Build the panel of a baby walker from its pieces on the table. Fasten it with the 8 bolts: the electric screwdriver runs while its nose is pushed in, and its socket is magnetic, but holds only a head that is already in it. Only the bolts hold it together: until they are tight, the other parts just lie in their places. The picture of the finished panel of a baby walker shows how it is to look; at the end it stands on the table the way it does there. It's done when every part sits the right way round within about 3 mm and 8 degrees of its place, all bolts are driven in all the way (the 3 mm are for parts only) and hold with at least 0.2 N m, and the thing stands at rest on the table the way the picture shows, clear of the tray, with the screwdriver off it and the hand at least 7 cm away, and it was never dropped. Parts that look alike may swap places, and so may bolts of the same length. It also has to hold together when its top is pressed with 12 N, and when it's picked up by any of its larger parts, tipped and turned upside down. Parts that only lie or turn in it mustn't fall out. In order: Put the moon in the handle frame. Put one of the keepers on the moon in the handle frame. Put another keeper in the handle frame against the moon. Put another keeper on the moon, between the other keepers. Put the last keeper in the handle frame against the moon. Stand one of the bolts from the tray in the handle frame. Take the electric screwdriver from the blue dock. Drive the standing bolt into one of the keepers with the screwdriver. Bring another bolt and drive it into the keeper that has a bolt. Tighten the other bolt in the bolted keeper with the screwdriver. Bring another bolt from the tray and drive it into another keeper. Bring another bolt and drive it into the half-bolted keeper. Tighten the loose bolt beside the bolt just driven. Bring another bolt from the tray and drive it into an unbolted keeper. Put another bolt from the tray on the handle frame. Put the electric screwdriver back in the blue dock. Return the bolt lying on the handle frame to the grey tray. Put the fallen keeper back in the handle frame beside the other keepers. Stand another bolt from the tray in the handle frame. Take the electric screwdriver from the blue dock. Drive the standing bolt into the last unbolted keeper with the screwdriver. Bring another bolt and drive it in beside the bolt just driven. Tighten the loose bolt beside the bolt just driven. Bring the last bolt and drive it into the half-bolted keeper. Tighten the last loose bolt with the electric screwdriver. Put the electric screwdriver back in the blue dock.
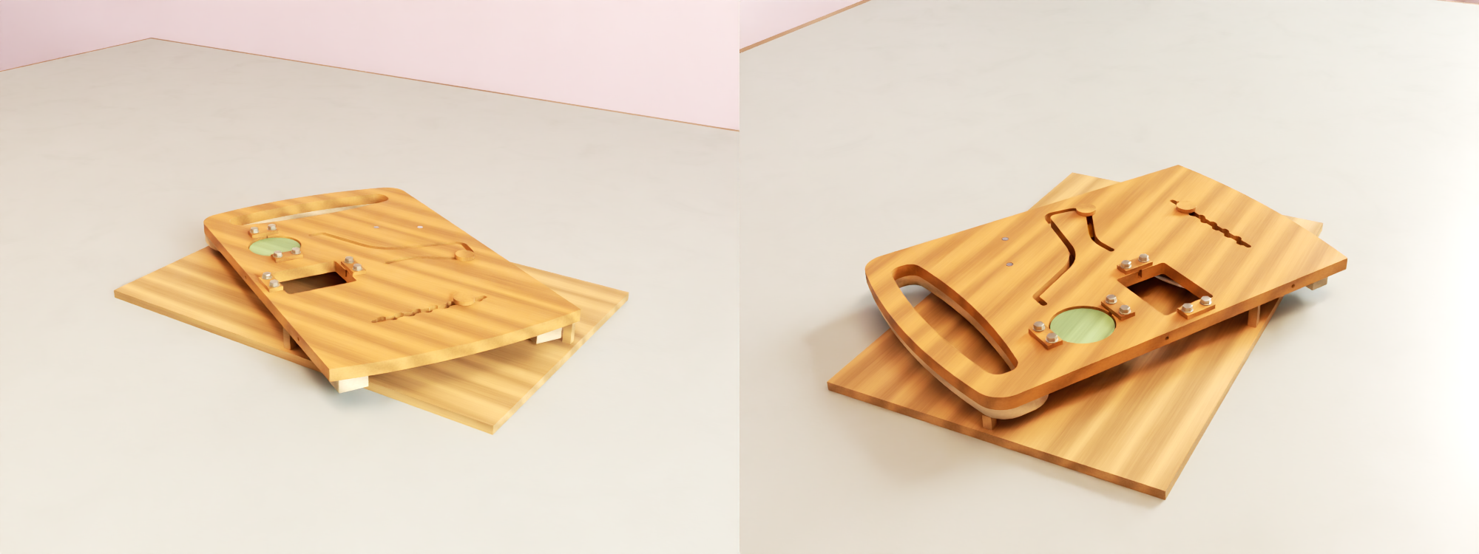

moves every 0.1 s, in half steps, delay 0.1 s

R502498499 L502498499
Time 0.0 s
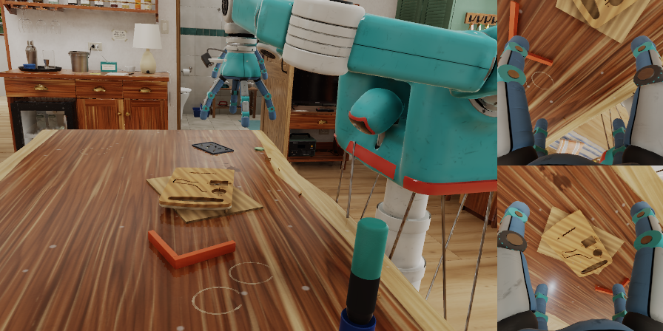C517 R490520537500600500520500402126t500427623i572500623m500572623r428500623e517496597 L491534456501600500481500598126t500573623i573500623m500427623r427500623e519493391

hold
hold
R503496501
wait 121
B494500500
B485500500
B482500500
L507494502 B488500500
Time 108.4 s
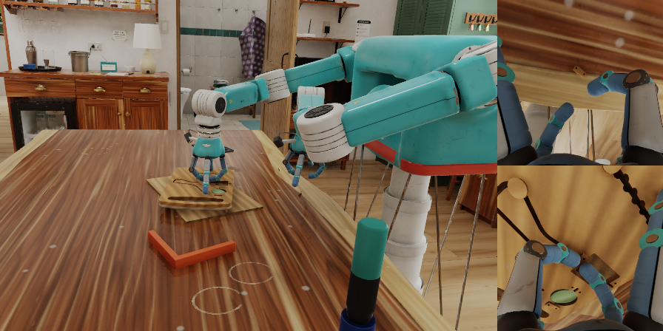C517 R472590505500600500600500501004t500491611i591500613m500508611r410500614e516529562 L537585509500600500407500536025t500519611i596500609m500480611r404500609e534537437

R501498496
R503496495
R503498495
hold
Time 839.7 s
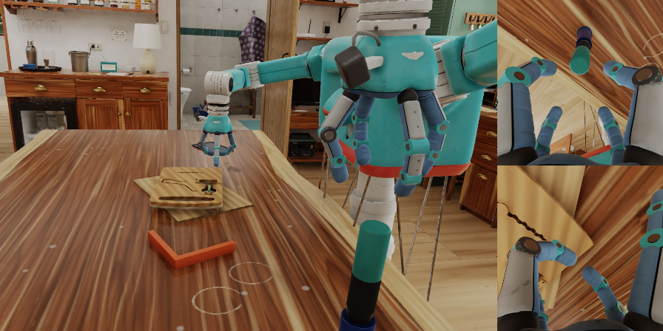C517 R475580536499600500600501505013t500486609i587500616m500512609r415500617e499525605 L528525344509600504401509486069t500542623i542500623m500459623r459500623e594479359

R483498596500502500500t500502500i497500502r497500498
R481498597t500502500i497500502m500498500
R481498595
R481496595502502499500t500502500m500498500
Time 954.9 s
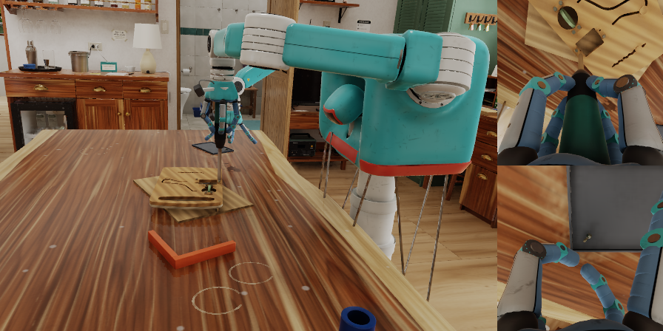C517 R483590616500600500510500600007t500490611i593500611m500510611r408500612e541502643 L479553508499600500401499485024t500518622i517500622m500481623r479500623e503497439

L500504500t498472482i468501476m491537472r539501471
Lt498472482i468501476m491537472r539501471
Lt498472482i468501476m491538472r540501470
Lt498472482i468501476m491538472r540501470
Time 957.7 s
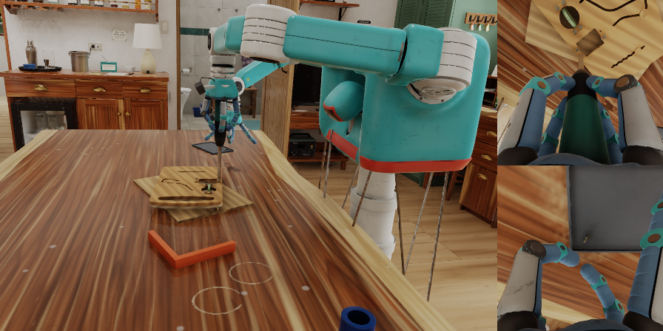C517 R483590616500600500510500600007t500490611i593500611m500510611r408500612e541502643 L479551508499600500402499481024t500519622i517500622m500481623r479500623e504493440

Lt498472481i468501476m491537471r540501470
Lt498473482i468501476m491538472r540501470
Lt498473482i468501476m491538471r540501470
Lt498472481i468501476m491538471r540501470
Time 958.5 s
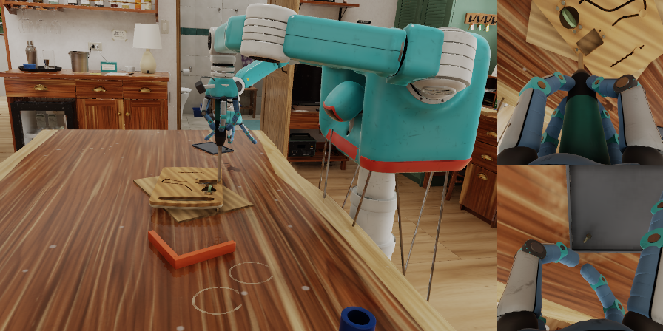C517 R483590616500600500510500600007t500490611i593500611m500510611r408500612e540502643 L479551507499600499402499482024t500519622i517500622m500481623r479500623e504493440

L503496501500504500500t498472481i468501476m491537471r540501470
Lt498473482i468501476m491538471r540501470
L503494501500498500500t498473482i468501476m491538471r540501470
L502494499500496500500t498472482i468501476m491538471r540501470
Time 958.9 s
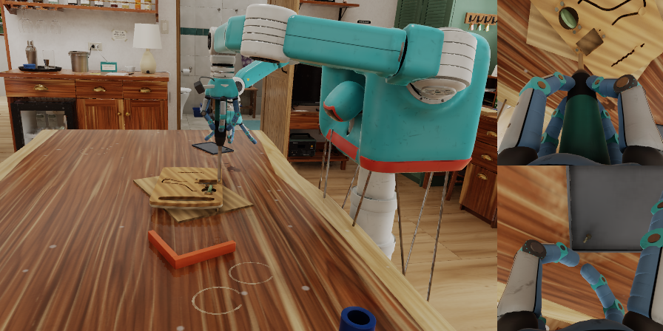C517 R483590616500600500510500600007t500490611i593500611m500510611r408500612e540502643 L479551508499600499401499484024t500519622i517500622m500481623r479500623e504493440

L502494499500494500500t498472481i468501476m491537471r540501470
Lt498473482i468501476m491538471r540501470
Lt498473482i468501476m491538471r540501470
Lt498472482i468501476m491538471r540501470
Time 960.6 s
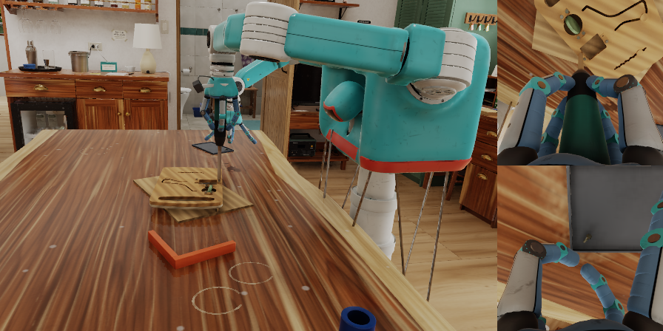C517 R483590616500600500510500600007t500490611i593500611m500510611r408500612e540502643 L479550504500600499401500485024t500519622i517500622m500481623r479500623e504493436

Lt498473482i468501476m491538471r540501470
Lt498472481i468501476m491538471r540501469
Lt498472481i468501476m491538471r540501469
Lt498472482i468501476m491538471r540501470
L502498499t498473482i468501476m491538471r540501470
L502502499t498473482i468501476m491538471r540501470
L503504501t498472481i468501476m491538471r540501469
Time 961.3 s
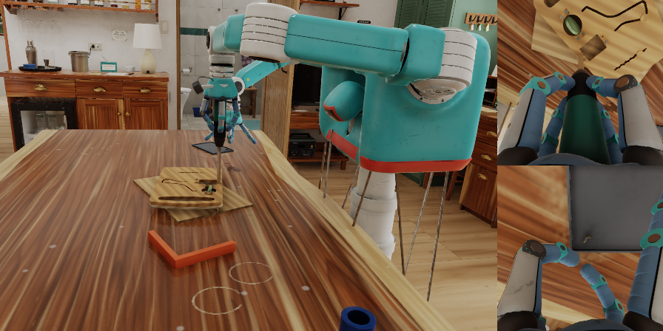C517 R483590616500600500510500600007t500490611i593500611m500510611r408500612e540502643 L479551504500600499401500485024t500519622i517500622m500481623r479500623e504493436

L503504501t498472481i468501476m491537471r540501469
L502506499t498473482i468501476m491537471r540501469
L502506499t498473482i468501476m491538471r540501469
Lt498473482i468501476m491537471r540501470
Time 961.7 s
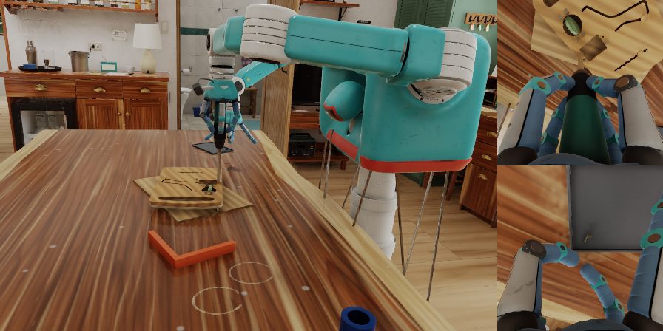C517 R483590616500600500510500600007t500490611i593500611m500510611r408500612e540502643 L479552504499600499401499485024t500519622i517500622m500481623r479500623e504493436

L502504499t498473482i468501477m491537472r539501471
Lt498473482i468501477m491537472r539501472
R500496500 L501506497t498472481i468501476m491538471r539501471
Lt498472481i468501476m491537471r540501470
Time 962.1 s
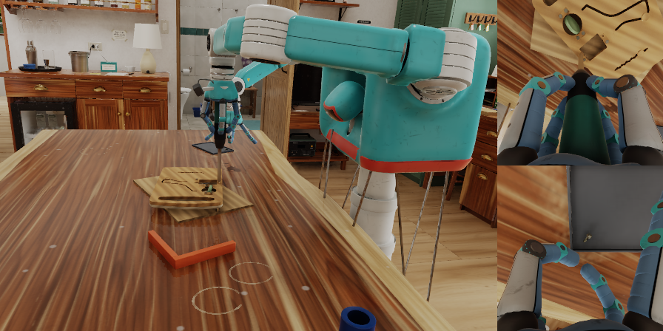C517 R483590616500600500510500600007t500490611i593500611m500510611r408500612e540502643 L479552504500600500401500485024t500519622i517500622m500481623r479500623e503494436

Lt498473482i468501477m491538472r540501470
Lt498473482i468501476m491538471r540501470
L501504497t498473482i468501476m491538471r539501470
Lt498472481i468501476m491538471r539501470
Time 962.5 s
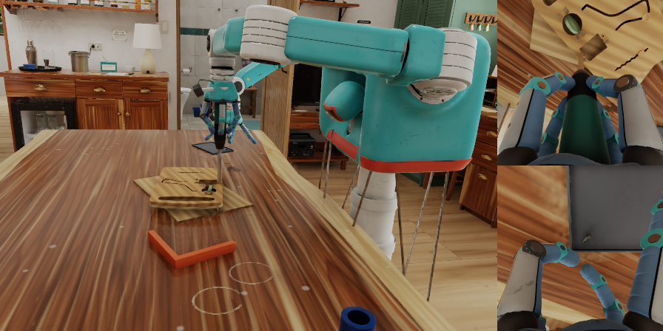C517 R483590616500600500510500600007t500490611i593500611m500510611r408500612e540502643 L479552504500600500401500485024t500519622i517500622m500481623r479500623e503494436

Lt498472481i468501476m491538471r539501470
L499506498t498473482i468501476m491538471r539501470
Lt498473482i468501476m492538471r539501470
Lt498472481i468501476m492538471r539501470
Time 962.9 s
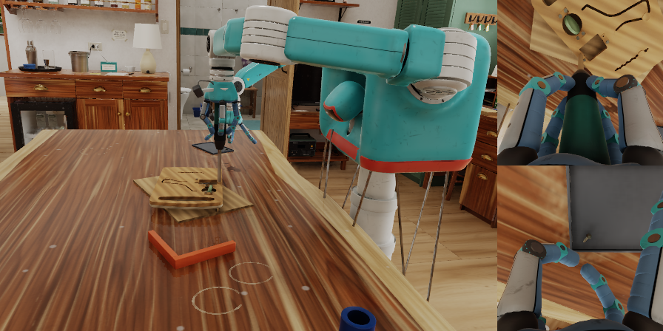C517 R483590616500600500510500600007t500490611i593500611m500510611r408500612e540502643 L479553504500600500401500485024t500519622i517500622m500481623r479500623e503494436

Lt498472481i468501476m492538471r539501470
L502504499t498473481i468501476m492538471r539501470
Lt498473482i468501476m492538471r540501470
L501506497t498473482i468501476m492538471r540501470
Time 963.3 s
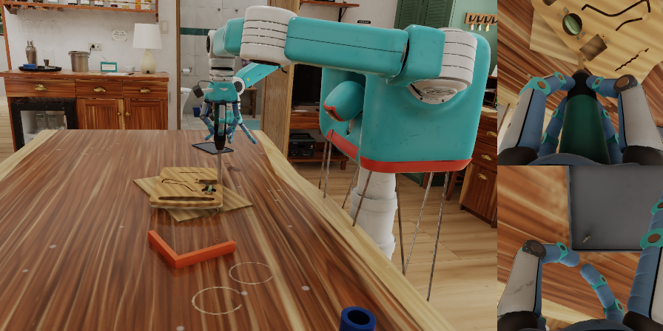C517 R483590616500600500510500600007t500490611i593500611m500510611r408500612e540502643 L479553504500600500401500485024t500518622i517500622m500481623r479500623e503494436

Lt498473482i468501476m492538471r539501471
Lt498473482i468501476m492538471r539501470
Lt498473482i468501476m492538471r539501470
Lt498473482i468501476m492538471r539501470
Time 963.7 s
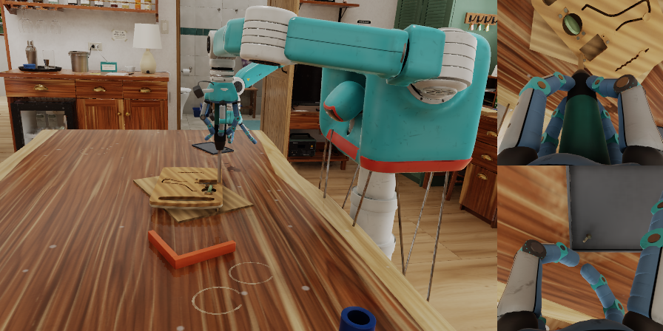C517 R483590616500600500510500600007t500490611i593500611m500510611r408500612e540502643 L479553504500600500401500485024t500519622i517500622m500481623r479500623e503494436

Lt498473482i468501476m492538471r539501470
Lt498473482i468501476m492538471r539501470
Lt498473482i468501476m492538471r539501470e501496502
Lt498473482i468501476m492538471r539501470
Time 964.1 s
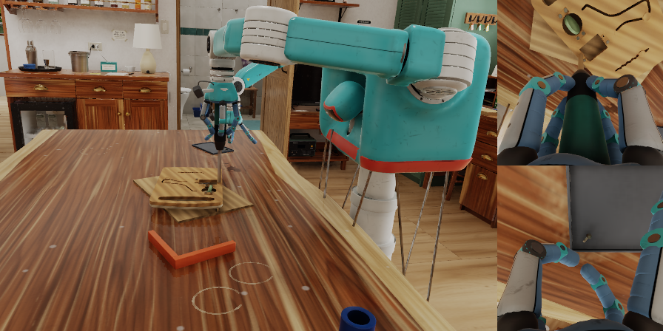C517 R483590616500600500509500600007t500490611i593500611m500510611r408500612e540502643 L479553504500600500401500485024t500519622i517500622m500481623r479500623e503494436

L500498500500496500500t498473482i468501476m492538471r539501470
L502494499500494500500t498473482i468501476m492538471r540501470
L501490497498494501500t498473482i468501476m492538471r540501469
L501492497498494501500t498473482i468501476m492538471r540501469
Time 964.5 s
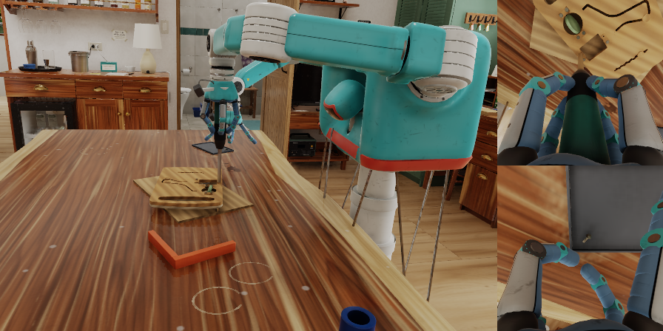C517 R483590616500600500510500600007t500490611i593500611m500510611r408500612e540502643 L479552504500600500402500482024t500519622i517500622m500481623r479500623e504493436

L500490500t498473482i468501476m492538471r539501471
L502488499t498473482i468501476m492538471r539501471
Lt498472481i468501476m492538471r540501469
L502490499t498473482i468501476m492538471r540501469
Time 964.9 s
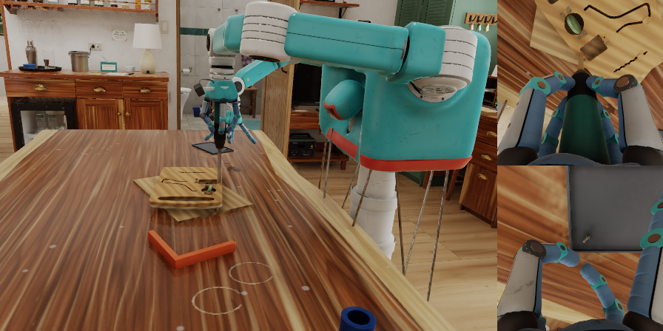C517 R483590616500600500510500600007t500490611i593500611m500510611r408500612e540501643 L479552504500600500402500480024t500519622i517500622m500481623r479500623e504492436

Lt498473482i468501476m492538471r540501469
L502492499t498473482i468501476m492538471r540501469
Lt498473482i468501476m492538471r540501469
Lt498473482i468501476m492538471r540501469
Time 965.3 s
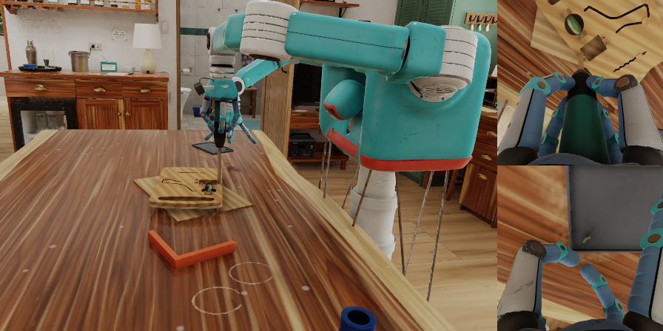C517 R483590616500600500510500600007t500490611i593500611m500510611r408500612e540501643 L479551504500600499402499480024t500519622i517500622m500481623r479500623e504492436

Lt498473482i468501476m492538471r540501469
Lt498473482i468501476m492538471r540501469
Lt498473482i468501476m492538471r540501469
Lt498473482i468501476m492538471r540501469
Lt498473482i468501476m492538471r540501469
Lt498473482i468501476m492538471r540501469
Lt498473482i468501476m492538471r540501469
Lt498473482i468501476m492538471r540501469
Lt498473482i468501476m492538471r540501469
Lt498473482i468501476m492538471r540501469
Lt498473482i468501476m492538471r540501469
Lt498473482i468501476m492538471r540501469
Lt498473482i468501476m492538471r540501469
Lt498473482i468501476m492538471r540501469
Lt498473482i468501476m492538471r540501469
Lt498473482i468501476m492538471r540501469
Lt498473482i468501476m492538471r540501469
Lt498473482i468501476m492538471r540501469
Lt498473482i468501476m492538471r540501469
Lt498473482i468501476m492538471r540501469
Lt498473482i468501476m492538471r540501469
Lt498473482i468501476m492538471r540501469
Lt498473482i468501476m492538471r540501469
Lt498473482i468501476m492538471r540501469
Lt498473482i468501476m492538471r540501469
Lt498473482i468501476m492538471r540501469
Lt498473482i468501476m492538471r540501469
Lt498473482i468501476m492538471r540501469
Lt498473482i468501476m492538471r540501469
Lt498473482i468501476m492538471r540501469
Lt498473482i468501476m492538471r540501469
Lt498473482i468501476m492538471r540501469
Lt498473482i468501476m492538471r540501469
Lt498473482i468501476m492538471r540501469
Lt498473482i468501476m492538471r540501469
Lt498473482i468501476m492538471r540501469
Lt498473482i468501476m492538471r540501469
Lt498473482i468501476m492538471r540501469
Lt498473482i468501476m492538471r540501469
Lt498473482i468501476m492538471r540501469
Lt498473482i468501476m492538471r540501469
Lt498473482i468501476m492538471r540501469
Lt498473482i468501476m492538471r540501469
Lt498473482i468501476m492538471r540501469
Lt498473482i468501476m492538471r540501469
Lt498473482i468501476m492538471r540501469
Lt498473482i468501476m492538471r540501469
Lt498473482i468501476m492538471r540501469
Lt498473482i468501476m492538471r540501469
Lt498473482i468501476m492538471r540501469
Lt498473482i468501476m492538471r540501469
Lt498473482i468501476m492538471r540501469
Lt498473482i468501476m492538471r540501469
Lt498473482i468501476m492538471r540501469
Lt498473482i468501476m492538471r540501469
Lt498473482i468501476m492538471r540501469
Lt498473482i468501476m492538471r540501469
Lt498473482i468501476m492538471r540501469
Lt498473482i468501476m492538471r540501469
Lt498473482i468501476m492538471r540501469
Lt498473482i468501476m492538471r540501469
Lt498473482i468501476m492538471r540501469
Lt498473482i468501476m492538471r540501469
Lt498473482i468501476m492538471r540501469
R503496501498492501500 Lt498473482i468501476m492538471r540501469
R502496506495476504500 Lt498473482i468501476m492538471r540501469
R501494508493468504500 Lt498473482i468501476m492538471r540501469
R500494506495472504500 Lt498473482i468501476m492538471r540501469
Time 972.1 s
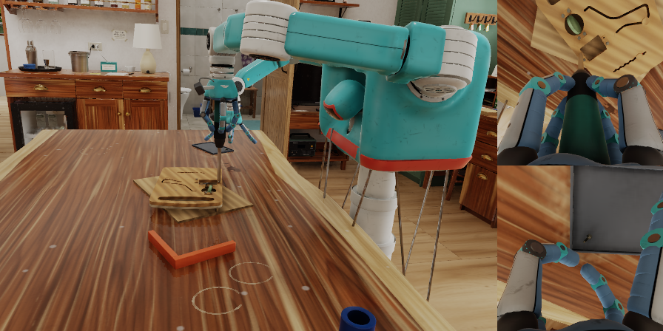C517 R483590617499600498498502600007t500490611i593500611m500510611r408500612e542501644 L479551504500600499402499480024t500519622i517500622m500481623r479500623e504492436

R501496504497482503500 Lt498473482i468501476m492538471r540501469
Lt498473482i468501476m492538471r540501469
Lt498473482i468501476m492538471r540501469
Lt498473482i468501476m492538471r540501469
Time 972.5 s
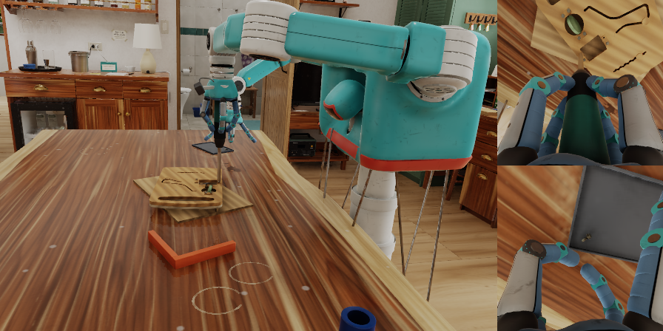C517 R483590617498600495487505599007t500490611i593500611m500510611r408500612e542500644 L479551504500600499402499480024t500519622i517500622m500481623r479500623e504492436

Lt498473482i468501476m492538471r540501469
Lt498473482i468501476m492538471r540501469
Lt498473482i468501476m492538471r540501469
Lt498473482i468501476m492538471r540501469
Lt498473482i468501476m492538471r540501469
Lt498473482i468501476m492538471r540501469
Lt498473482i468501476m492538471r540501469
Lt498473482i468501476m492538471r540501469
Lt498473482i468501476m492538471r540501469
Lt498473483i468501476m492538471r540501469
Lt498473483i468501476m492538471r540501469
Lt498473482i468501476m492538471r540501469
Lt498472482i468501476m492538471r540501469
Lt498472482i468501476m492538471r540501469
Lt498473482i468501476m492538471r540501469
Lt498473482i468501476m492538471r540501469
Lt498472482i468501476m492538471r540501469
R497500499 Lt498472482i468501476m492538471r540501469
R493508498t500501500i503500497m500499500 Lt498473482i468501476m492538471r540501469
R490516495t500502499i502500498m500498499r497500497 Lt498473482i468501476m492538471r540501469
R485524494i501500499r498500498 Lt498472482i468501476m492538471r540501469
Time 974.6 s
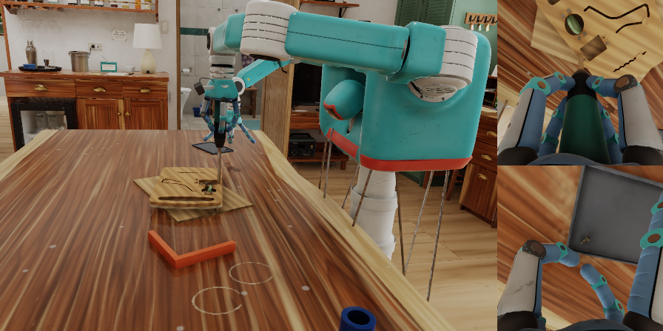C517 R482591617498600495487505599007t500490611i593500611m500510611r408500612e541501644 L479551504499600499402499480024t500519622i517500622m500481623r479500623e504492436

R488524496t500501500i502500498m500499500 Lt498472482i468501476m492538471r540501469
R497518497i502500498r498500498 Lt498473482i468501476m492538471r540501469
R501512497i504500496 Lt498473482i468501476m492538471r540501469
R501506497 Lt498472482i468501476m492538471r540501469
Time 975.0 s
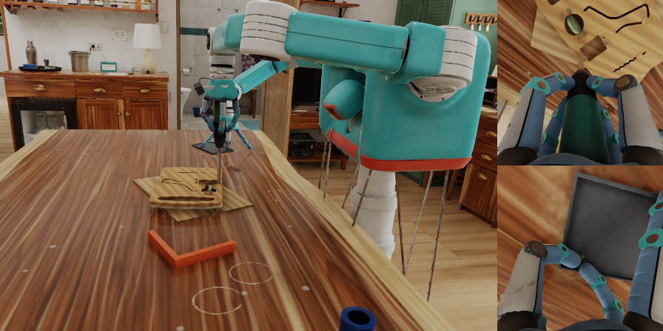C517 R479596616498600495487505599004t500491611i592500612m500509611r409500613e539506643 L479551504500600499402499480024t500519622i517500622m500481623r479500623e504492436

R500504500 Lt498472482i468501476m492538471r540501469
R500504500r495500496 Lt498473482i468501476m492538471r540501469
Ri505500496r495500496 Lt498473482i468501476m492538471r540501469
Ri505500495m500501501r495500496 Lt498472482i468501476m492538471r540501469
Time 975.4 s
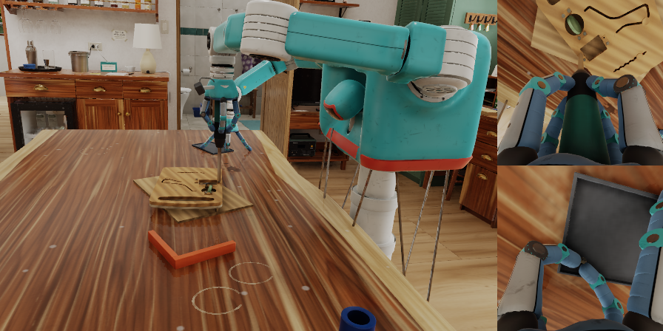C517 R479597616497600495487504599003t500491611i593500612m500508610r409500613e538507642 L479551504499600499402499480024t500519622i517500622m500481623r479500623e504492436

R504502501i503500497r496500496 Lt498472482i468501476m492538471r540501469
Ri503500497m500502502r498500498 Lt498473482i468501476m492538471r540501469
Ri502500498 Lt498473482i468501476m492538471r540501469
Ri502500498m500503502r497500498 Lt498472482i468501476m492538471r540501469
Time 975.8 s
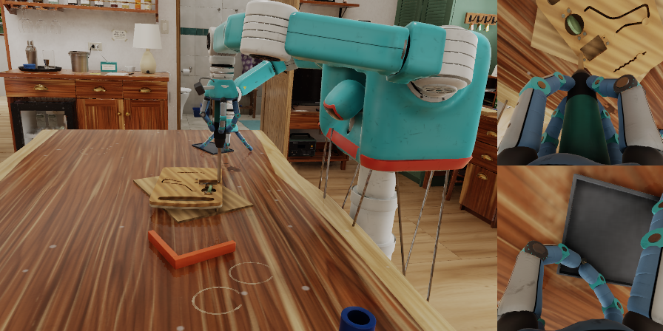C517 R479598616497600496487504599003t500491611i594500611m500508610r405500610e538507642 L479551504500600499402499480024t500519622i517500622m500481623r479500623e504492436

Rt500505500m500497502r498500498 Lt498472482i468501476m492538471r540501469
R504500501m500497501 Lt498473482i468501476m492538471r540501469
Rt500505500m500496501 Lt498473482i468501476m492538471r540501469
R504500501t500501499m500499499 Lt498472482i468501476m492538471r540501469
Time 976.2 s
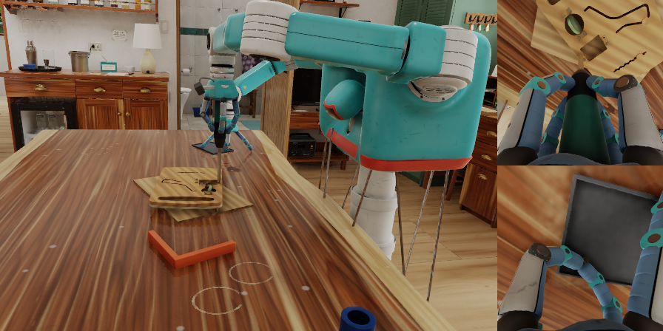C517 R479598616497600496487504599000t500495612i593500611m500506611r404500608e538507642 L479551504500600499402499480024t500519622i517500622m500481623r479500623e504492436

Rt500502497i501500500m500496496r505500504 Lt498472482i468501476m492538471r540501469
Ri499500501 Lt498473482i468501476m492538471r540501469
Rt500502498i497500502r505500504 Lt498473482i468501476m492538471r540501469
Ri496500503m500497498r505500504 Lt498472482i468501476m492538471r540501469
Ri496500503r505500504 Lt498472482i468501476m492538471r540501469
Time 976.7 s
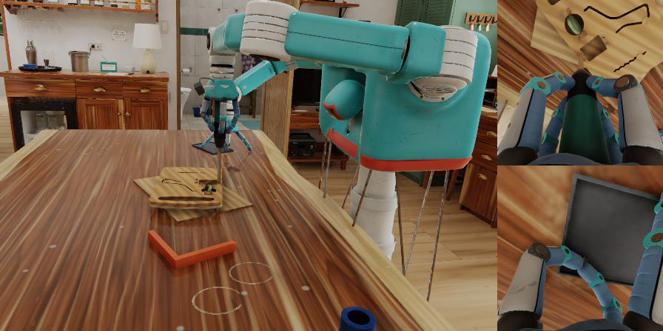C517 R479598616497600495487504599000t500494611i593500611m500506610r408500612e538507642 L479551504500600499402499480024t500519622i517500622m500481623r479500623e504492436

Ri495500504r505500504 Lt498473482i468501476m492538471r540501469
Rr505500504 Lt498473482i468501476m492538471r540501469
Rr505500504 Lt498472482i468501476m492538471r540501469
R504496501i496500503 Lt498472482i468501476m492538471r540501469
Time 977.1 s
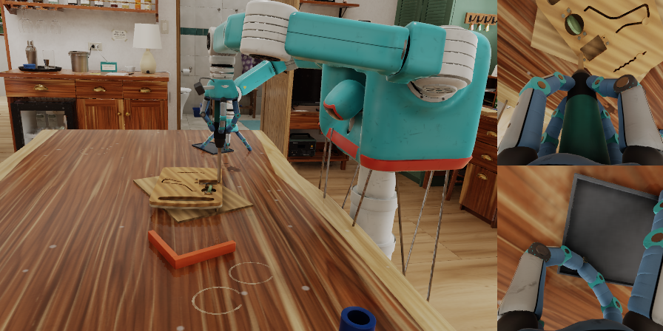C517 R479598616497600495487504599000t500495611i592500612m500506610r409500613e538507642 L479551504499600499402499480024t500519622i517500622m500481623r479500623e504492436

R503488501503502497500r504500503 Lt498473482i468501476m492538471r540501469
R496482499507502496500r502500501 Lt498473482i467501476m492538471r540501469
R486480496508500497500i496500503 Lt498472482i467501476m492538471r540501469
R482486496i497500502r501500501 Lt498472482i468501476m492538471r540501469
